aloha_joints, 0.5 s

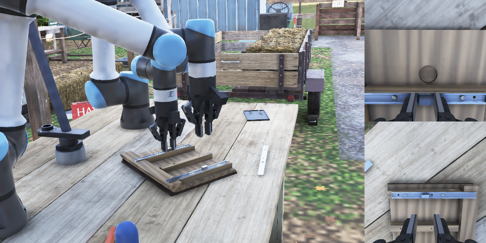R joints 26 14 102 115 90 64, 497 -52 166, 0 0 -100, -61 -79 0, 23. L joints 35 8 128 136 90 -3, 340 65 62, 0 0 -100, 61 80 0, 23. Camera 804 -1100 524, -32 90 -30, 95 32 -5
[0.603, 0.140, 2.234, 2.376, 1.575, -0.047, 0.27, 0.461, 0.243, 1.774, 2.014, 1.568, 1.116, 0.27]

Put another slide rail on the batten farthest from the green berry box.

[0.602, 0.128, 2.228, 2.359, 1.576, -0.047, 0.27, 0.461, 0.243, 1.774, 2.014, 1.568, 1.116, 0.27]
